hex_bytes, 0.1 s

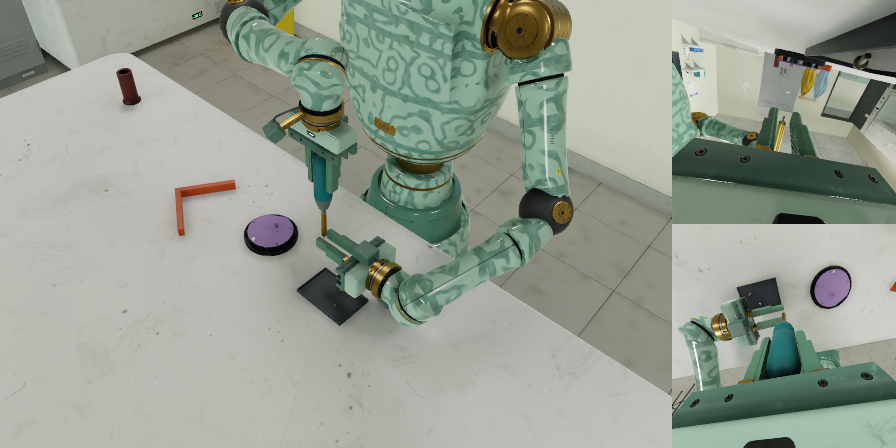R -20 643 751, 0 100 0, -72 0 69, 33. L -12 786 744, -72 2 69, -69 0 -72, 18. Camera 1630, 0 71 71, 100 0 0

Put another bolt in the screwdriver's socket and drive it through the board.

800800800800800800CAA800800800800800800D55
